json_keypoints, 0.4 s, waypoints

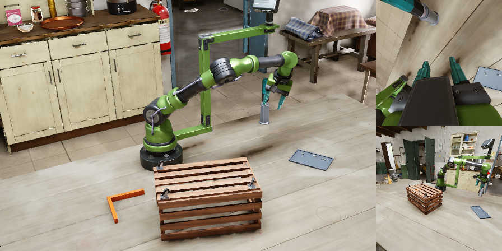R 55 477 162, -33 -6 -94, 64 72 -27, 50. Camera 1514 -548 981, -81 36 -46, 42 90 -4
{"arm": {"points": [94.5, 484.3, 275.2, 32.8, 452.0, 171.4, 77.4, 502.5, 152.8]}}

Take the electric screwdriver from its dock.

{"arm": {"points": [68.7, 501.2, 260.1, -6.0, 478.5, 162.5, 14.0, 545.2, 156.7]}}
